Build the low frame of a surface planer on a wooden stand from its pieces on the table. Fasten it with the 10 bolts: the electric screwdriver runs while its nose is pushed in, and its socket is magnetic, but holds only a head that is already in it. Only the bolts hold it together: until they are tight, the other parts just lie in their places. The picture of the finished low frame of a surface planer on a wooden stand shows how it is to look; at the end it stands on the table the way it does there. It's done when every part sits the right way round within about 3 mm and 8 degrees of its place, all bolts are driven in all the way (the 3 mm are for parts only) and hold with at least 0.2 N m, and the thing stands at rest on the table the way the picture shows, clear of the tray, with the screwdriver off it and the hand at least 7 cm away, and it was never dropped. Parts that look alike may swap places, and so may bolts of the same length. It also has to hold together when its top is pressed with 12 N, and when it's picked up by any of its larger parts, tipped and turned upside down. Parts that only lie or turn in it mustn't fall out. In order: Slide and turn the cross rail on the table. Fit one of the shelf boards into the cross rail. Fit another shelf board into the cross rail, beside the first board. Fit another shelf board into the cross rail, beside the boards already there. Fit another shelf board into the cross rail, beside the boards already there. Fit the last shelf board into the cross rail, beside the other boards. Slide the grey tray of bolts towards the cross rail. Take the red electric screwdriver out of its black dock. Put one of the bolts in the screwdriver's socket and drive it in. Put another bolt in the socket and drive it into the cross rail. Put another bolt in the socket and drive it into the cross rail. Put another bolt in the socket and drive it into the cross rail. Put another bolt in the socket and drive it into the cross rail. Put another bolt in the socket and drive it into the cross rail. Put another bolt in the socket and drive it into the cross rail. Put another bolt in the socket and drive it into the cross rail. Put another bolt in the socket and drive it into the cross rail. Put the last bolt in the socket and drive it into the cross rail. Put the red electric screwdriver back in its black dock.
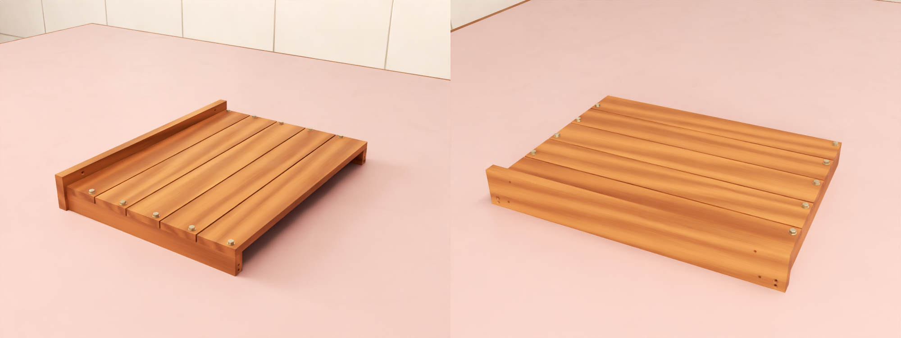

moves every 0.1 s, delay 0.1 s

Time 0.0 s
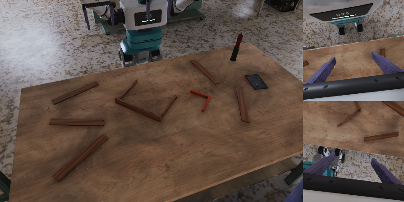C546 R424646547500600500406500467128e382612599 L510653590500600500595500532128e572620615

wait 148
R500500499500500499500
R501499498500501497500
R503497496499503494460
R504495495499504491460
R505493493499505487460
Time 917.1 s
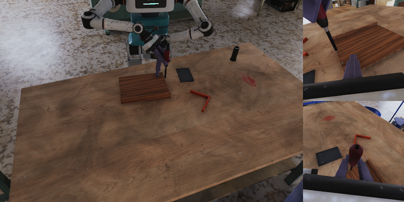C546 R523691521565570469457500410029e406640558 L507725532483552416402499519000e585660573

R499506501
R499506501
R498505500
R499505500
hold
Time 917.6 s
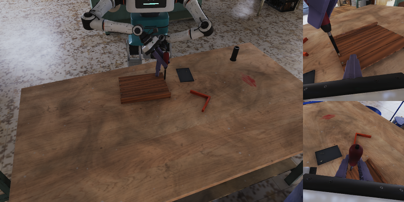C546 R522695521565569469457500410029e405642559 L507725532483552416402499519000e585660573

hold
hold
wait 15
R499500500
R499503500
R500505500
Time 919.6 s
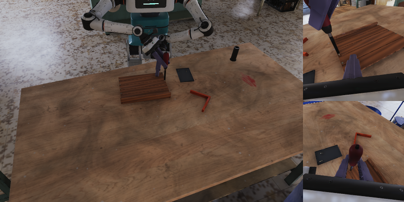C546 R522695521565569469457500410029e405643559 L507725532483552416402499519000e585660573

R500504500
R500503500
R499504500
R499506500
R500506500
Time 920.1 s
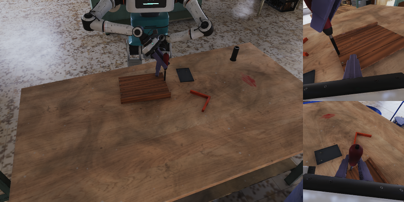C546 R522697521565569469457500410029e405644559 L507725533484552416402499519000e585660573

R500506500
R500506500
R500507500
hold
hold
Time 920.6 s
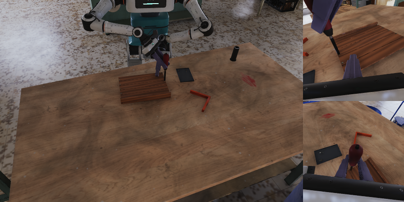C546 R522697521565569468457500410029e405644559 L507725533484552416402499519000e585660573

R499507500
hold
R500507500
R500507500
R500508500
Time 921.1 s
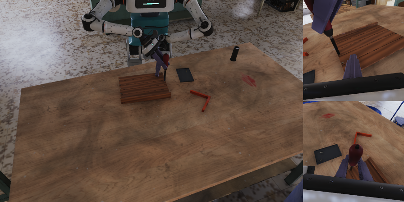C546 R522698521565569468457500410029e405644559 L507725533484552416402499519000e585660573

hold
hold
hold
R500508500
hold
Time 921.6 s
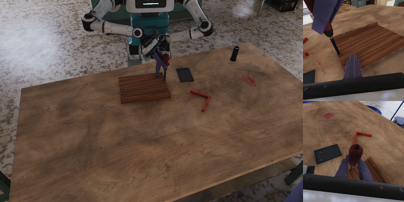C546 R522698521565569468457500410029e405644559 L507725533484552416402499519000e585660573

R500509500
hold
hold
hold
hold
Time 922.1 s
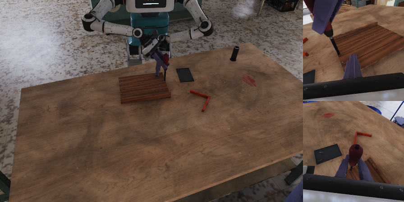C546 R522698521565569468457500410029e405644559 L507725533484552416402499519000e585660573

hold
hold
hold
hold
hold
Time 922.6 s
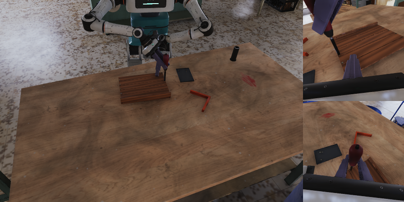C546 R522698521565569468457500410029e405645559 L507725533484552416402499519000e585660573

hold
hold
hold
hold
hold
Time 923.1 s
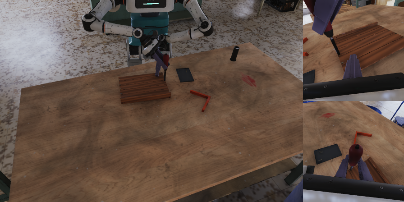C546 R522698521565569468457500410029e405645559 L507725533484552416402499519000e585660573

hold
hold
hold
R500508500
hold
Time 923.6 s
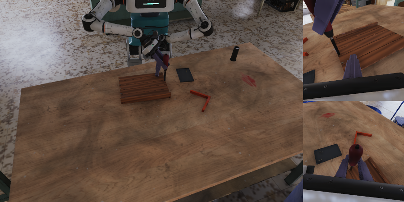C546 R522698521565569468457500410029e405645559 L507725533484552416402499519000e585660573

hold
hold
hold
hold
R499508500
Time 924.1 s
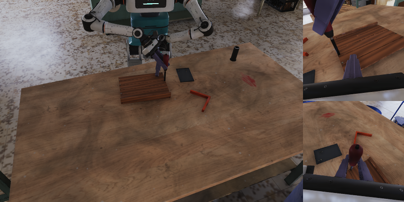C546 R522699521565569468457500410029e406645559 L507725533484552416402499519000e585660573

hold
hold
hold
hold
hold
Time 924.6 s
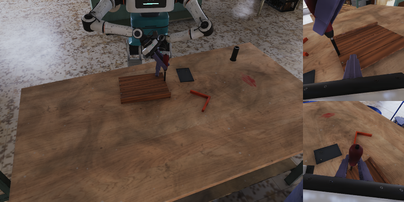C546 R522699521565569468457500410029e405645559 L507725533484552416402499519000e585660573

hold
R500508500
hold
hold
hold
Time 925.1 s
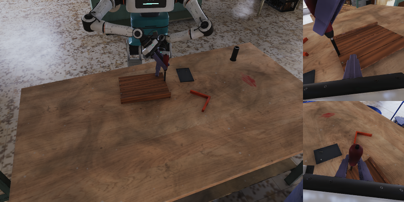C546 R522699521565569468457500410029e405645559 L507725533484552416402499519000e585660573

hold
R500508500
hold
hold
hold
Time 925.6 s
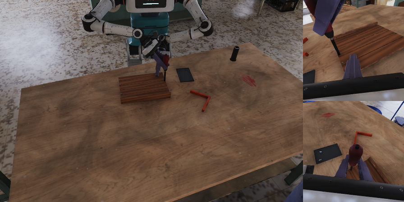C546 R522699521565569469457500410029e405645559 L507725533484552416402499519000e585660573

R499509500
hold
hold
hold
Re501525505
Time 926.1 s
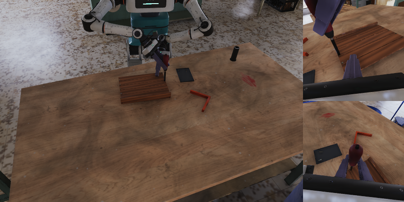C546 R522699521565569468457500410029e405645559 L507725533484552416402499519000e585660573

hold
hold
hold
hold
hold
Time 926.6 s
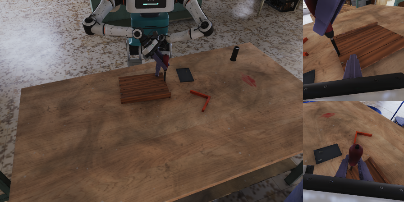C546 R522699521565569468457500410029e405650560 L507725533484552416402499519000e586660573

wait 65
R500507499
R499506499
R500501500
R500496500
R501488500
R501478500 L501502501
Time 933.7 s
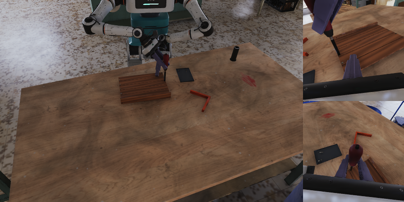C546 R522698521565569469457500410029e405650560 L507725533483552416402499519000e586660573

R501467500500501500500 L502499502
R501464499500502500500 L501495503
R500466495500505500500 L501488504
R499471492500509500500 L502483505500500500509
R500479489500513500500 L503484505501497501500
